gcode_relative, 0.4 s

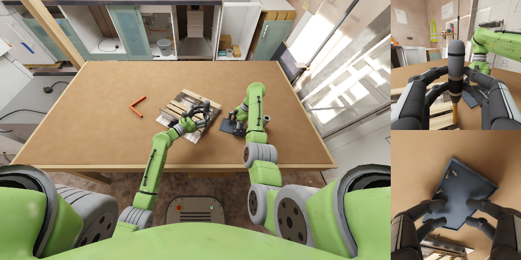R 550 -229 772, -12 21 -97, -98 -17 9, 34, tips 18 -25 131, 18 25 131, -18 25 131, -18 -25 131. L 534 -51 929, 65 -76 1, -76 -65 0, 22, tips 18 19 145, 18 -19 145, -18 -19 145, -18 20 146. Base. Head 0 58. Camera 101 -1 1453, 53 0 -85, 0 -100 0

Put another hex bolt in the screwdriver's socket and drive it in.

T1 G91 G1 X2.7 Y1.2 Z19.8 A0.0 B0.0 C0.0 S34.2
T2 G91 G1 X0.0 Y0.0 Z0.0 A0.0 B0.0 C0.0 S7.5
T2 M100 (thumb) 1.1 0.0 0.1
